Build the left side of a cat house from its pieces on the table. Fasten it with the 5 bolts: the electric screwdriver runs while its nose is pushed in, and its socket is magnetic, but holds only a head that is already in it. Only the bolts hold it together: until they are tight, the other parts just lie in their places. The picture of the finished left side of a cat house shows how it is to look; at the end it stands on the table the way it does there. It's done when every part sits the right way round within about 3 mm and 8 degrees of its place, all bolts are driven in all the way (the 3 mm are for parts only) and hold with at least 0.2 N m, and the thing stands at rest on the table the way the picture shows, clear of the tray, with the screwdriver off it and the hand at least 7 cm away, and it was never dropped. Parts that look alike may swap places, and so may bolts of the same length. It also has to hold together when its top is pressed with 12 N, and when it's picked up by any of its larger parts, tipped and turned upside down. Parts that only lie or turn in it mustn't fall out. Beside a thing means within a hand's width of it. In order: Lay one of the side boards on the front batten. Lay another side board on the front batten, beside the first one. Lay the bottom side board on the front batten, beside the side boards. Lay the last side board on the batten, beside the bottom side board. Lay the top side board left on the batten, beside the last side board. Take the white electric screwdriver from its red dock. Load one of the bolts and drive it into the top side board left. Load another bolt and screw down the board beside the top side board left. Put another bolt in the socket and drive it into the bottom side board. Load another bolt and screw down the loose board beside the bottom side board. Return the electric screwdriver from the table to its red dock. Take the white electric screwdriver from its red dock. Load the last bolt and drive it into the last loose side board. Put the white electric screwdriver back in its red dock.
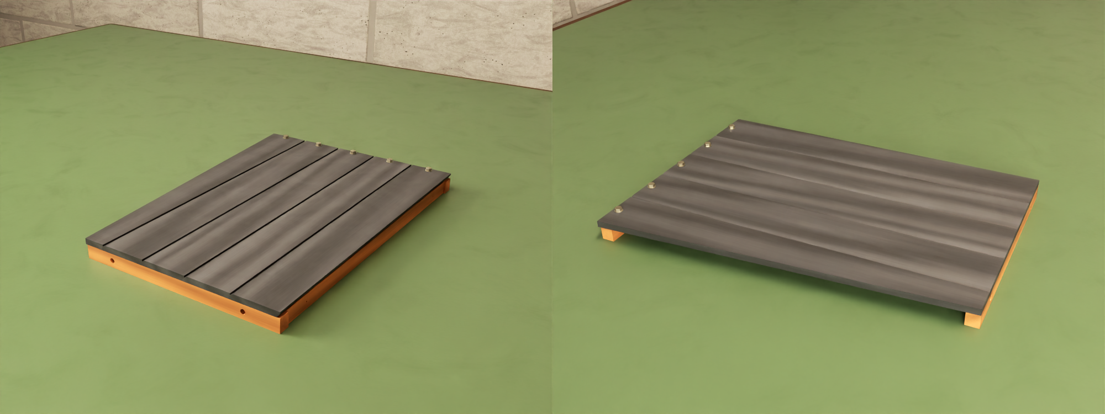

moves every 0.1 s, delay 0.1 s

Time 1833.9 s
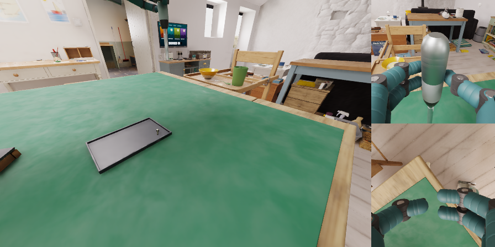C533 R600501305500600500511500401010t500486630i512513631m488513631e634437239 L482473373588524542543500410022t500520645i512481646m488480646e394481288

hold
Lm500524490
hold
B499501500
B494505500
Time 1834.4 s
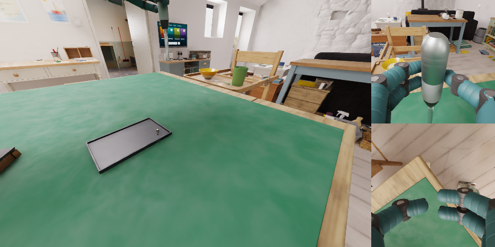C533 R600501305500600500511500401010t500486630i512513631m488513631e634437239 L482473373588524542543500410022t500520645i512481646m488480646e393481288

B488511500
B481517500
B474522500
B469527500
